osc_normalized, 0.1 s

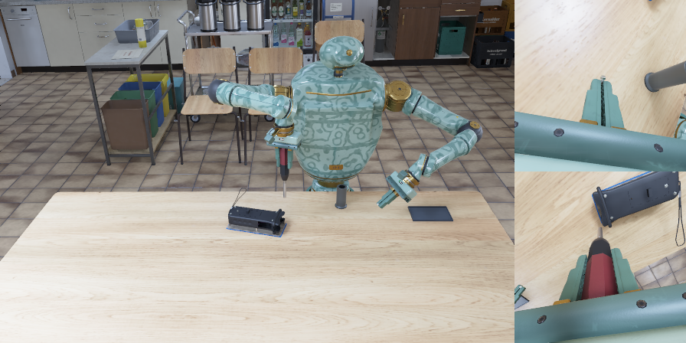R 478 -224 271, -2 0 -100, -38 -92 1, 29. L 454 132 80, 12 -72 -69, -90 -38 24, 2. Base. Camera 1987 -254 1078, -87 -4 -48, -2 100 -4

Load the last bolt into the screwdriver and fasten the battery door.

[0.027, 0.144, -0.005, 0.000, 0.000, 0.000, 1.00, 0.056, -0.130, -0.010, -0.136, -0.096, -0.045, 1.00, 0.000, 0.000, 0.000]
